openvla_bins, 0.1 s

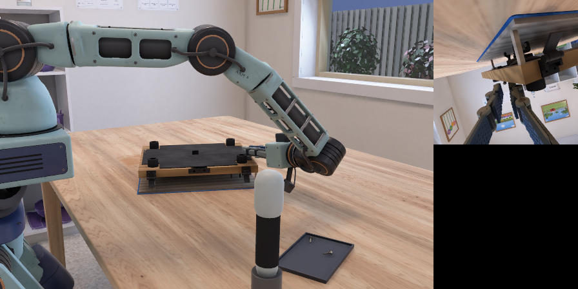R 96 17 1179, -52 -3 85, -85 13 -52, 14. Base. Camera 375, -1 -97 -24

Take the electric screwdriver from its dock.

128 119 124 126 128 126 100 128 128 128
